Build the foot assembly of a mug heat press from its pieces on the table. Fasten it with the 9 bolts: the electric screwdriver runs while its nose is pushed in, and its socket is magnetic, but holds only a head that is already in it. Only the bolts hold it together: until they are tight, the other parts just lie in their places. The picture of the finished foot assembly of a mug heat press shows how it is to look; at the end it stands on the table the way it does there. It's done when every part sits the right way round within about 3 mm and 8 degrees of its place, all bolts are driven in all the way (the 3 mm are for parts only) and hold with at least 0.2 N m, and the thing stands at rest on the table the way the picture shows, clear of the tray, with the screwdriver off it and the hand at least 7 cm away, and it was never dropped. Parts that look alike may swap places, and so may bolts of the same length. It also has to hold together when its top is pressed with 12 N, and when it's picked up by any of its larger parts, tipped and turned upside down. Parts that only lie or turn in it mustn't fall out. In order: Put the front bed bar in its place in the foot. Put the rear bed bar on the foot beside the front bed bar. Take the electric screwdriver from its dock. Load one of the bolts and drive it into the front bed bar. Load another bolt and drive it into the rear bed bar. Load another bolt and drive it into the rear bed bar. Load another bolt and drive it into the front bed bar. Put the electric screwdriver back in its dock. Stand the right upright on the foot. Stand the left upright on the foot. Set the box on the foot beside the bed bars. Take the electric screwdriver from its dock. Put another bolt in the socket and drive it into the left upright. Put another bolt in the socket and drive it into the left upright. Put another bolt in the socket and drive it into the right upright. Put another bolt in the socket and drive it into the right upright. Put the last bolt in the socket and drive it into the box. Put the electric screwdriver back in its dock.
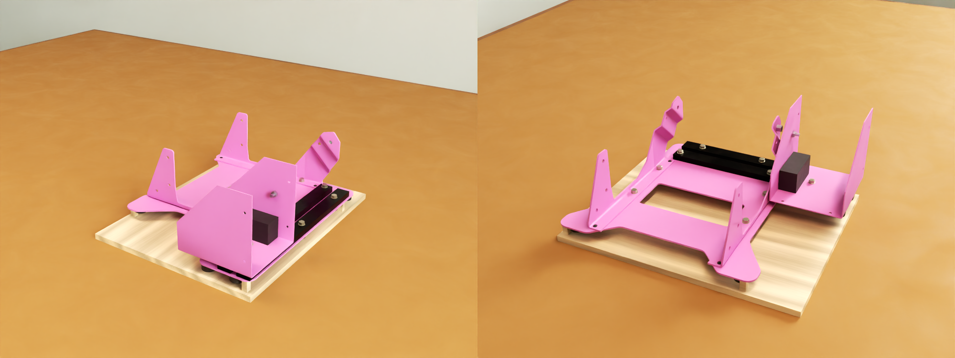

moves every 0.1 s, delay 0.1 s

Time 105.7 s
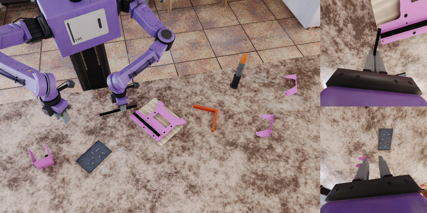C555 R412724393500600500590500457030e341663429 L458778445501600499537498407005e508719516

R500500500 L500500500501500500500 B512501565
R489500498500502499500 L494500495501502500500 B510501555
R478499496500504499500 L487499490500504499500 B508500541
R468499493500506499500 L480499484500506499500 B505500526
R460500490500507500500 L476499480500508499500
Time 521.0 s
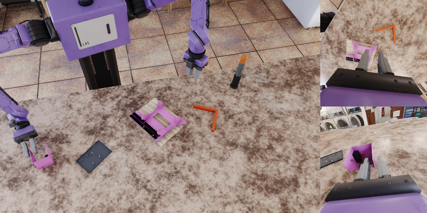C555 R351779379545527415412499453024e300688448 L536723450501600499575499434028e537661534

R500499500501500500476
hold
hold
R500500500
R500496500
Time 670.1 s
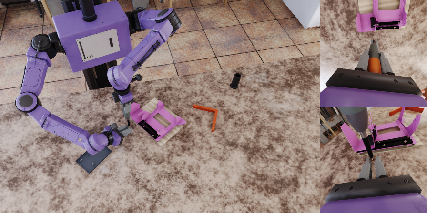C555 R459785418561548563572500430016e354734419 L460742419500600499551499414029e507677488

hold
hold
hold
hold
hold
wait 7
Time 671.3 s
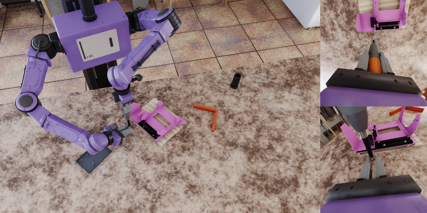C555 R459785418561548563572500430016e354734419 L460742419500600499551499414029e507677488

hold
hold
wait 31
R499499500
R494496495499500500500
R487491488498499501493 L500498500
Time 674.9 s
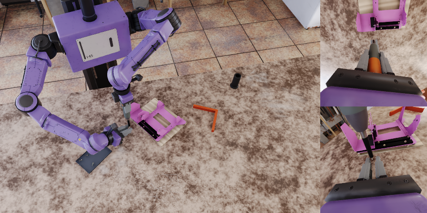C555 R459785418561548563572500430016e354734419 L460742419500600499551499414029e507677488

R477489477491496505500 L500490501
R469490467482491510500 L502479501
R464493461473487515500 L508465501499500499500
R463495458467485518500 L517455501
R463497458464485520500 L532455502
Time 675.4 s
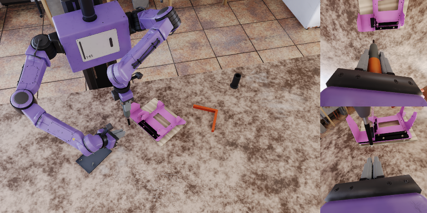C555 R451782409552562559577496436007e352726418 L460737419500600499551499414029e507675489

R463497458463485520500 L546461503
R464498458463486521500 L559473504
R465497458462486521500 L566484505
R465496457461487521500 L570492505
R464495457461487520500 L570497506
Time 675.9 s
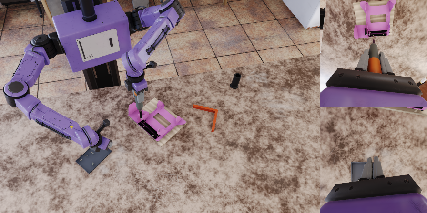C555 R436781392522594527589491456007e352710417 L478724420501600499552498414029e512671497

R464494455463489518500 L568503506
R464496455465490517500 L564512507
R468502460470492514500 L554525506
R473511467476493511500 L542536505
R482518479484495507500 L527542503
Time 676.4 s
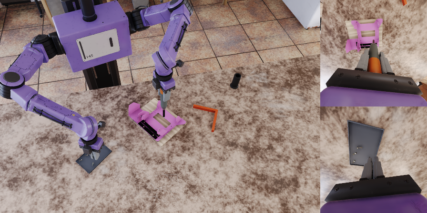C555 R421780374496597477596497474007e351699419 L506727423501600499552498414029e523675506

R490522488 L515542502
R496518496 L506536501
R499510499499500501500 L502528501
L500517501500500501500
hold
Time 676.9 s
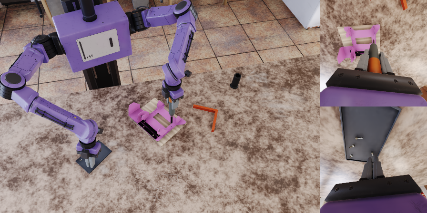C555 R418787370493594467597500477007e352700418 L512743423501600499551498414029e527681506

R499500501 L499502501
hold
hold
L500499500
hold
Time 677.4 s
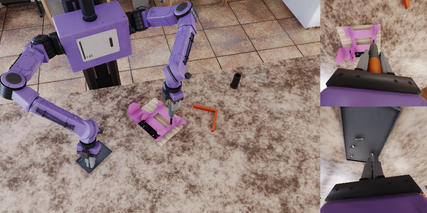C555 R418787370492594467597500477007e352700418 L512744423500600499552499414029e528682506

hold
hold
hold
hold
hold
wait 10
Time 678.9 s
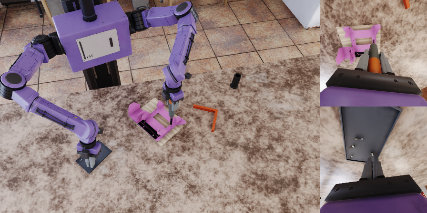C555 R418787370492594467597500477007e352700418 L512744423500600499552499414029e528682506

L501500500
L501502500
L501503500
L501504500
L500503500
L500503500
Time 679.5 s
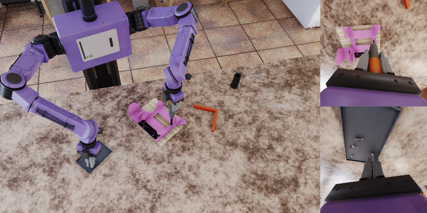C555 R418787370492594467597500477007e352700418 L512746423500600499552499414029e528682505

L500502500
hold
L500501500
hold
hold
hold
L500500500
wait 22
L500500499
L500500498
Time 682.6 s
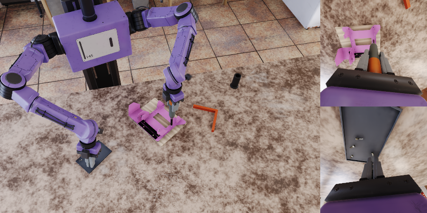C555 R418787370492594467597500477007e352700418 L512746423500600499552499414029e528682505

L501500499
hold
L501500501
L501500502
hold
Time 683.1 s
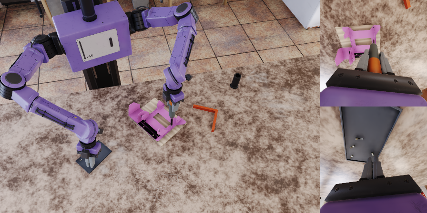C555 R418787370492594467597500477007e352700418 L512746423500600499551499414029e528683505

L500500502
L499500501
L498500501
L498501500
L498500500
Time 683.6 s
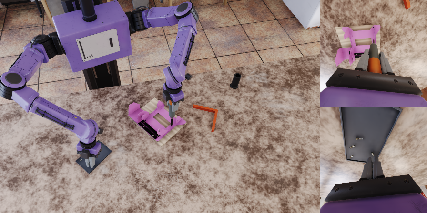C555 R418787370492594467597500477007e352700418 L512746423501600499551498414029e528682506

L498500499
L499501498
hold
L500500498
L501500498
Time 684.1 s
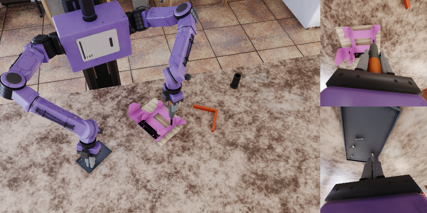C555 R418787370492594467597500477007e352700418 L512746423501600500552499414029e527682505

L502500499
hold
L502499501
L500498502
L499499502
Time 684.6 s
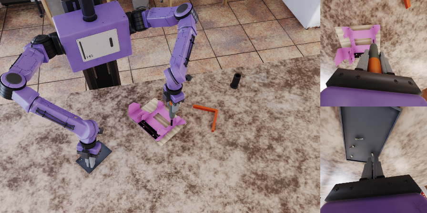C555 R418787370492594467597500477007e352700418 L512746423500600499551499414029e528683505

L499499501500500499500
R500500500
hold
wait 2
Le502504500
hold
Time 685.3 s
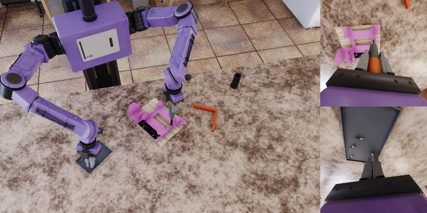C555 R418787370492594467597500477007e352700418 L512746423501600499551499414029e528683505

hold
hold
hold
hold
hold
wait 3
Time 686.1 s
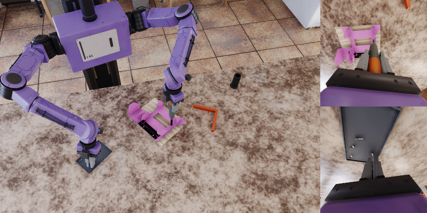C555 R418787370492594467597500477007e352700418 L512746423501600499551499414029e529684505

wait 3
L500501501
L500503501
L500506500
L500507500
L500508500
L500508501
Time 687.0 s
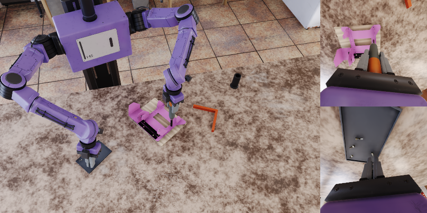C555 R418787370492594467597500477007e352700418 L512748423500600499552499414029e529685505

hold
L500505500
hold
hold
L501504500
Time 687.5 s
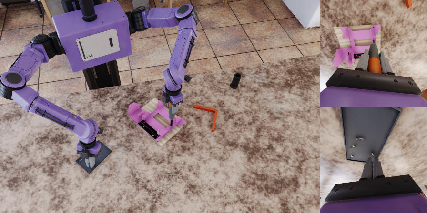C555 R418787370492594467597500477007e352700418 L512749423501600499551498414029e529685505

hold
hold
hold
hold
hold
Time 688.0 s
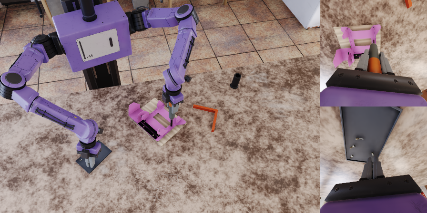C555 R418787370492594467597500477007e352700418 L512749423501600499551499414029e529685505

hold
L500505500
hold
hold
hold
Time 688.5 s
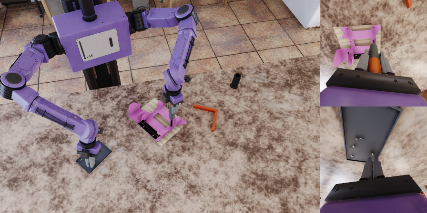C555 R418787370492594467597500477007e352700418 L512749423501600499551499414029e529685505

L501505500
R501502499500498500500
R501504499500496500500 L501505500
R501507499500494500500 L501505500
R501508499500493500500
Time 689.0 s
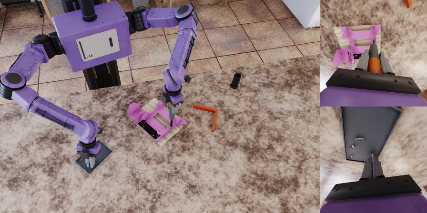C555 R418788370494594467598500480007e351701418 L512749423501600499551499414029e529685505

R501507499 L500506500
R501506499
R501505500
R501504500
R501504500
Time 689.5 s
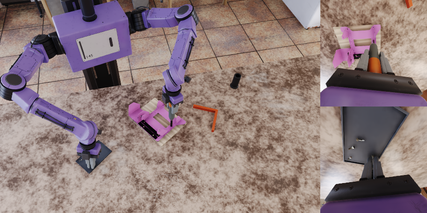C555 R418790370495594466599500485007e351702418 L512750423501600499551499414029e529685505

R500504500 L501505500
hold
R500503499
R500500499 L501505500
hold
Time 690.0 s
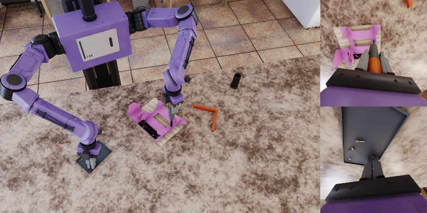C555 R418790370495594466599499485007e351702418 L512750423501600499551498414029e529685505

hold
hold
hold
hold
R501501500 L500505500
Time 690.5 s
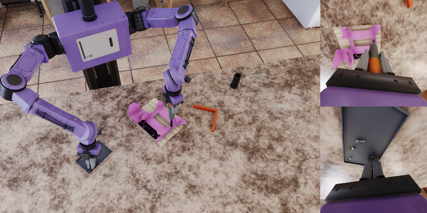C555 R418790370495594466599500485007e351702418 L512750423501600499551499414029e529685505

R501501500500500500493
L500506500
hold
hold
hold
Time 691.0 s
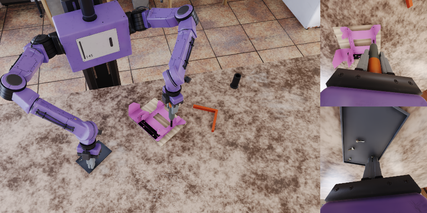C555 R418790370495594466599500485002e351702418 L512750423501600499552499414029e529685505

hold
hold
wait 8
L501504500
L501503500501498500500
L501501501500496500500
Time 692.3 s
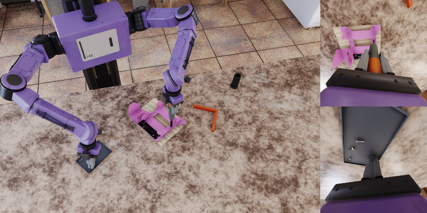C555 R418790370495594466599500485002e351702418 L512750423501600499552499414029e529685505

L500500501500494500500
L500499501500494500500
R500501500 L500498500
L500498500
L500497500501499500500
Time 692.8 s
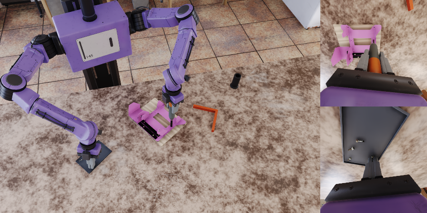C555 R418790370495594466599500485002e351702418 L512749423501600499557498418029e529685505

L500496500
L500494500
hold
hold
hold
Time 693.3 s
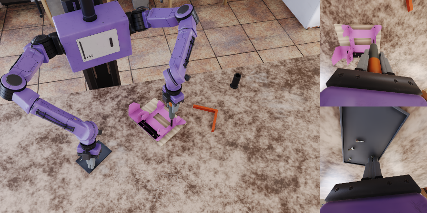C555 R418790370495594466599500485002e351702418 L512748423501600499557499418029e529684505

L500498500
hold
hold
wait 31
R500497500 L500495500
R501488501501500500500 L499486500
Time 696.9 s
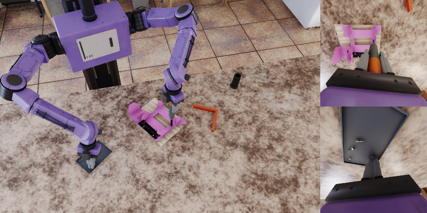C555 R418790370495594466599500485002e351702418 L512747423501600499557499418029e529684505

R506480507504501498500 L499473500
R516477520512505494500 L499458501
R527483534521508490500 L496448498500503500500
R535493543529511486500 L489445491500510500500
R538501547533513484500 L480451482500520500500
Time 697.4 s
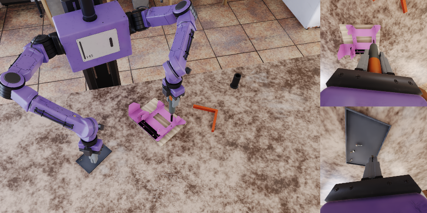C555 R425784378501599483597495477002e351701418 L511732423501600500555499416029e525678505

R538506547536514482500 L469465471500531500500
R537505545537515481500 L461479466499538500500
R535503543537515481500 L456490468499542500500
R535501542537515481500 L454496474499544500500
R535500541537514481500 L454501483499544500500
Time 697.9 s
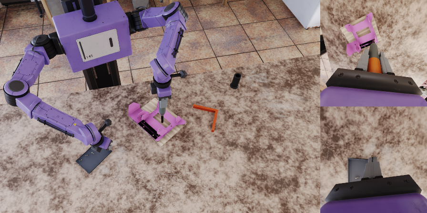C555 R438786394523594524589489457002e353710417 L499723412501600500515500401029e515675495

R535499541536514482500 L453505492499545500500
R534499539534514483500 L453508501500544500500
R533499537531513484500 L454510508500544500500
R530500535527511486500 L455512514500544500500
R528500531522509488500 L455514517500543500500
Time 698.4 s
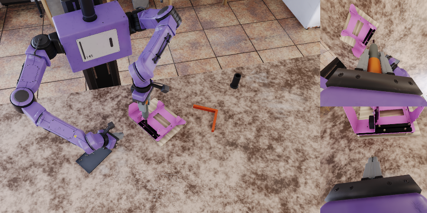C555 R453785411552563557577495436002e353727418 L478727410501600499450500413029e507676489

R523500526517507491500 L455515520500541500500
R518500519512505494500 L457518520500536500500
R511500512 L463521518500530501500
L471524514500522501500
L483525509500514501500
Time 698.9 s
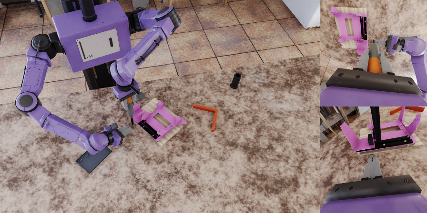C555 R460785418561549563572500431002e354734419 L462735417501600499415500447029e507677488

L492521504
L498514501
hold
hold
L500499501
